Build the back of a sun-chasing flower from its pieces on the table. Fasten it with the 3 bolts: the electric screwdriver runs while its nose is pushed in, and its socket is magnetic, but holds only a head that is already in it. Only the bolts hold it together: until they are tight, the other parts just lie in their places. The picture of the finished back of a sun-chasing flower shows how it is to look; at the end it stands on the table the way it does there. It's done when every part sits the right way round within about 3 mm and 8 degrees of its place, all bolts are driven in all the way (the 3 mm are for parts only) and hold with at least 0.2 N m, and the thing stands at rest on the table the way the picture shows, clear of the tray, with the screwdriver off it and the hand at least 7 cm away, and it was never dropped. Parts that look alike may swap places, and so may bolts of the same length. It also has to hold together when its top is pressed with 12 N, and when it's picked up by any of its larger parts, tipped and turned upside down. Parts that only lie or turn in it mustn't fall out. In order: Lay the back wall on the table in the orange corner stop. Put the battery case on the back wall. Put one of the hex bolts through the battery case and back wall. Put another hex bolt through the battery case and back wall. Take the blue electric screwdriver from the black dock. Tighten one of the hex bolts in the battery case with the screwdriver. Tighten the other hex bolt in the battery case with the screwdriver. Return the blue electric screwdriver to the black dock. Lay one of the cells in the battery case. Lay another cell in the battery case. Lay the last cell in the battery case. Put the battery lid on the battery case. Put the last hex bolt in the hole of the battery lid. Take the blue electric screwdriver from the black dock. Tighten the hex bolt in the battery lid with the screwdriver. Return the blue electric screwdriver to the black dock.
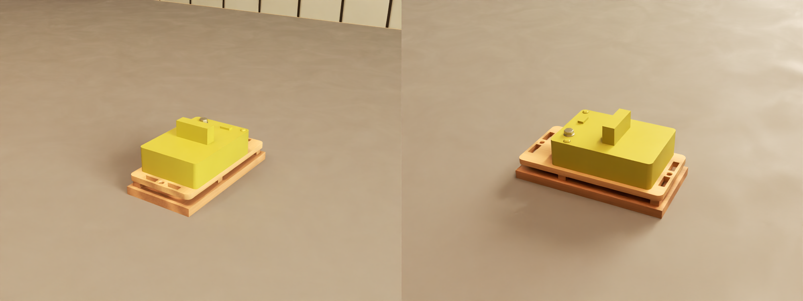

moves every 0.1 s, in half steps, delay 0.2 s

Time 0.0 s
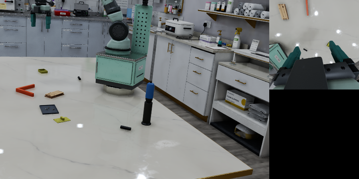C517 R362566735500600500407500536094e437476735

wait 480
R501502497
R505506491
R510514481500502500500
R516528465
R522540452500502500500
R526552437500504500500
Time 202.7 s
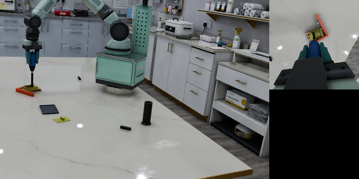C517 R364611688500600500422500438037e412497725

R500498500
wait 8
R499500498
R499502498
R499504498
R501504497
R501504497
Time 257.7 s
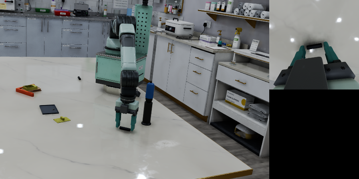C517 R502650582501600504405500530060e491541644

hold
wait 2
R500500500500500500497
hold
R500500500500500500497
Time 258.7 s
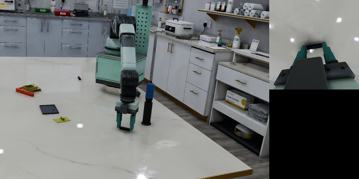C517 R502650582501600504405500530051e491542644

hold
R500500500500500500497
hold
R500500500500500500497
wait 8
R500496500
R496488502
R486480508500506500500
R473474518500512500500
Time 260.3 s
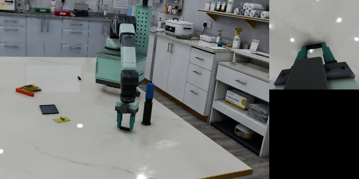C517 R502649582501600504405500530048e491541644

R455476533500518500500
R439480546500524500500
R426484556500530500500
R417484562500532500500
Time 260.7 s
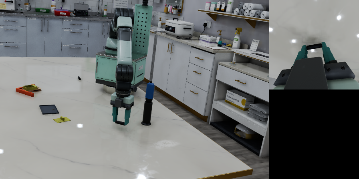C517 R493644589502600504409500542048e487530646

R415484562500534500500
R417486562500534500500
R415486561500534500500
R418488559500534500500
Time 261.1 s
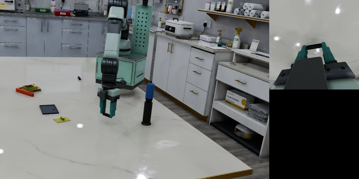C517 R478641600503600503420500561048e480521649

R419488561500534500500
R417490566503534501500
R417490562503532501500
R417488557500532500500
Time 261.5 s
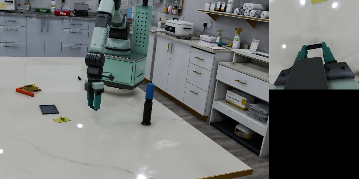C517 R458638615503600502441500581048e467511656

R415488562500534500500
R419492565501534502500
R418494568501534502500
R415496567500534500500
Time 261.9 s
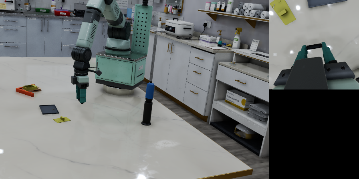C517 R440636628503600501462500593048e456506662

R417496566500534500500
R418496564500532500500
R417496562500532500500
R415498562501534502500
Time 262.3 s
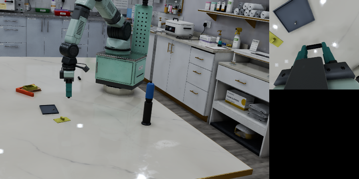C517 R422635642503600500487500599048e444503669

R415498562501534502500
R416498564500534500500
R418498564500534500500
R415498562501534502500
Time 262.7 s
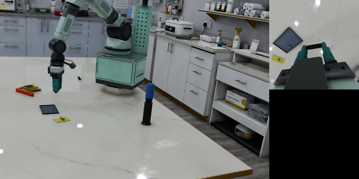C517 R404635656503600499512500599048e433503677

R416502560501534502500
R420506558500534500500
R421506560500532500500e451518539
R415504562500534500500
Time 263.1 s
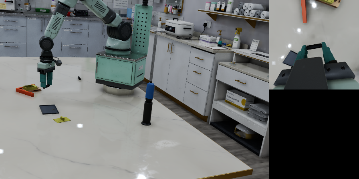C517 R386635668502600499536500593048e423506684

R413504563501534502500
R417508562501534502500
R424508557501530502500
R435508548500524500500
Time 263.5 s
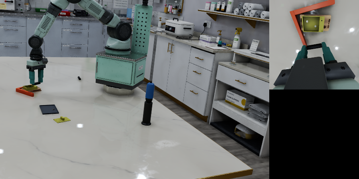C517 R368636682501600499558500581048e413511691

R452508537500518500500
R471506525500512500500
R487504512
hold
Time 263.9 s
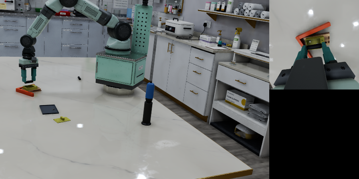C517 R358638689502600499568500573048e409515695

hold
hold
hold
hold
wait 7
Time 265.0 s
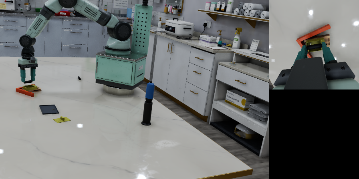C517 R357638690501600499569500572048e408516695

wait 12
R499506498505500496500
R499510498510500492500
R499512498511500489500
R498510501510500492500
R500506500
hold
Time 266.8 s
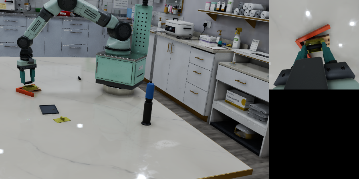C517 R357640690507600505569491572048e407522691

hold
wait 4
R500502500
R499506498
R499508498
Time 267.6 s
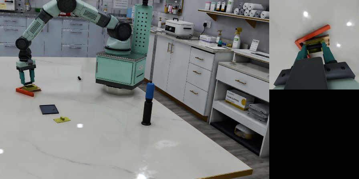C517 R357641690508599506569490572048e407522691

R499508498
R497506499498500501500
R497506499496500502500
R499504498495500504500
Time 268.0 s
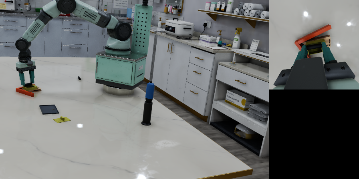C517 R357642689508600506569490572048e407523691

R499504498495500504500
R499504498497500503500
R500506500
R500506500
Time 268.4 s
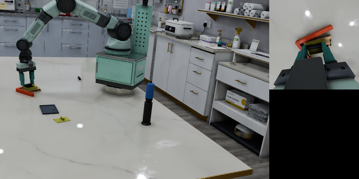C517 R357643689506600503569494572048e406522692

R500506500
R500504500
R502504499
R501504502
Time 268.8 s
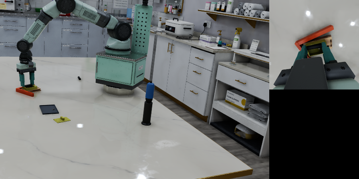C517 R357644689505600503569494572048e406523692

R500500500
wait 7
R500500500500500500506
hold
hold
hold
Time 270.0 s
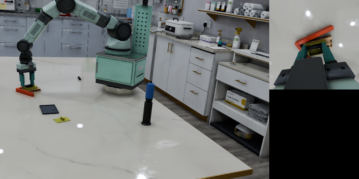C517 R357644689505600503569494572053e406523692

hold
R501492502
R503482501
R502476499
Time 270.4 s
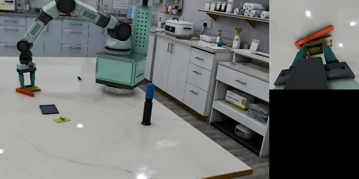C517 R357644689505600503569494572054e406523692

R500476500
R500482500
hold
hold
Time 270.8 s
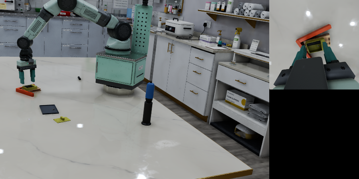C517 R357639689505600503569494572054e408519692

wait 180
R503498507500496500500
R509496516500490500500
R517494530501476502500
R527492545502462504500
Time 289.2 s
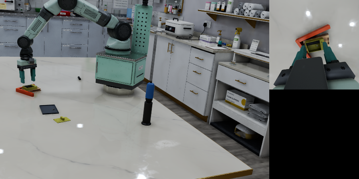C517 R358639691505600503567494574054e408518693

R538492562502450506500
R547490574502440506506
R549488579500436506500
R548490580500434506500
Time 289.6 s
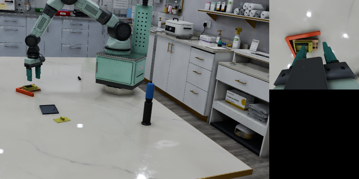C517 R365637703500600505537495593054e409509702

R545494579500436506500
R546496581500436506500
R549496584499434507500
R551498577496434506500
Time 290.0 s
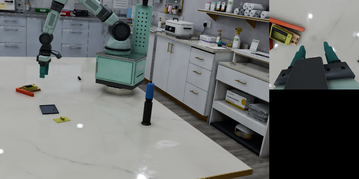C517 R374635718493600503496496600060e409502714

R551500577496434506500
R551504577495434504500
R550508575495434504500
R549508577495434504500
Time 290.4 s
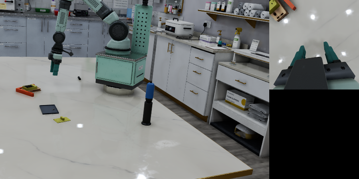C517 R386635737488599495444498583060e411498743

R548508575494436502500
R549510579494434502500
R551514578492434501500
R551518577494434500500
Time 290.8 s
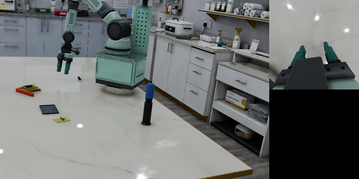C517 R396637753490598486412498547060e419500770

R551518578494436500500
R554516580493436499500
R552516574493440499500
R548516565495446498500
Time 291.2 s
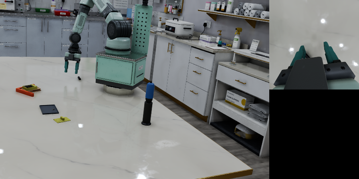C517 R406640768498598478400499506060e432507793

R538516551496458500500
R522512534497472499500
R512508519499484498500
hold
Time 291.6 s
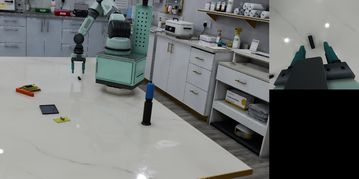C517 R415644780507597475404500471060e450517810

hold
hold
hold
hold
hold
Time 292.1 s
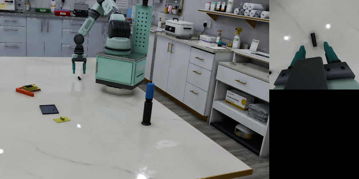C517 R416644782509597476406500467060e451518811

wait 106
R498498501501504502500
R497494499503510503500
R497488499510520503500
R497484499516532502500
R496484500522544502500
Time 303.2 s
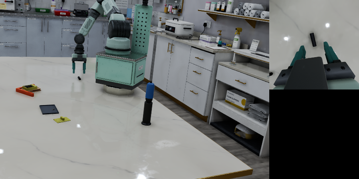C517 R415643781506597478403500474060e449515809

R497486497524550501500
R497488497524550501500e398446377
R497490497523546497500
R498494496520542496500
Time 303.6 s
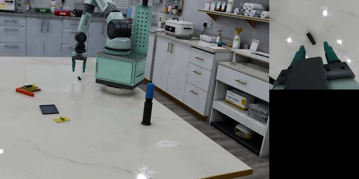C517 R414640781500600494400500508060e432502789

R501496497519542494500
R499498498523548493500
R503502497525556488500
R504508494526560483500e462520438
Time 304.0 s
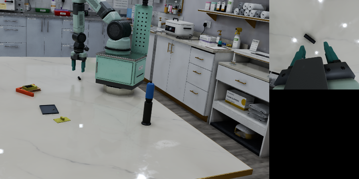C517 R414639780504600508408500540060e414500762

R506512493525560481500e470524463
R506514489521560478500
R508516488519558477500
R507518486513552479500
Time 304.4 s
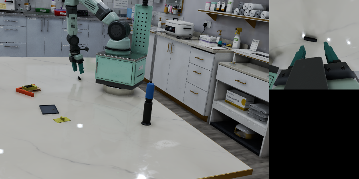C517 R415641779521596520431500572060e409504754

R504518488510544483500
R503516490507532486500
R502512495503518490500
R501506497500508496500
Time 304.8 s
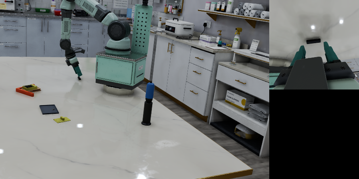C517 R416645776542589517463500593060e403512756

R502502499
R500500500500500500500
hold
hold
hold
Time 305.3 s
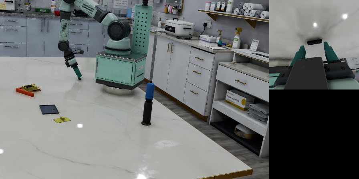C517 R417646776545588516466500594060e403514757

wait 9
R500504500
R499508503
R500514504
R500518506
R500518504
R499512503
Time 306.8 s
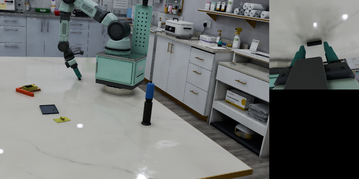C517 R416647777545588516466500594060e402515757

hold
hold
R499500498500502500497
hold
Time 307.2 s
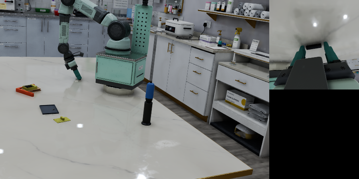C517 R416650777545588516466500594060e401518758

R500500500
R501500502500498500497
hold
R500500500500500500497
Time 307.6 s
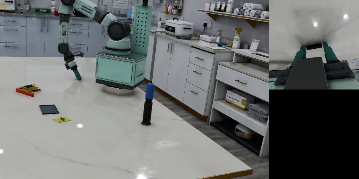C517 R416650777545588516467500594054e401518758

hold
R500500500500500500497
hold
R500500500500500500497
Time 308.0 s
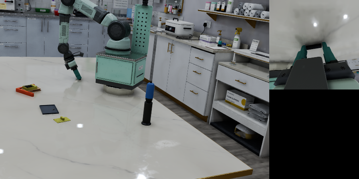C517 R416650777545588516467500594049e401518758

hold
R500500500500500500497
hold
R500500500500500500497
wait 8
R500498500
R500492500
R498484494501502502500
R493478483499506503500
R481472464500512504500
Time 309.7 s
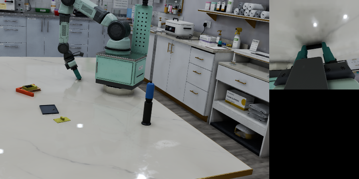C517 R416649777545588516467500594048e402516757

R471472445499518507500
R461472430497522510500
R456474423496524510500
R449476417496528512500
